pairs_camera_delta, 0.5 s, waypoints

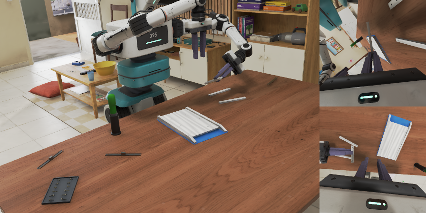R 189 -246 1671, 7 92 38, -80 28 -54, 35. L 301 -145 1815, -68 63 -37, 62 76 18, 7. Base. Camera 722, -7 -92 -39

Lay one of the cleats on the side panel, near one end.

R: position x=+17 y=+14 z=+20 rotation rx=+0.0 ry=-2.4 rz=-1.6 | L: position x=-36 y=+9 z=-57 rotation rx=+2.7 ry=-11.8 rz=+15.3 grip=-7 | base forward=+0 left=+0 turn_left=+0.0
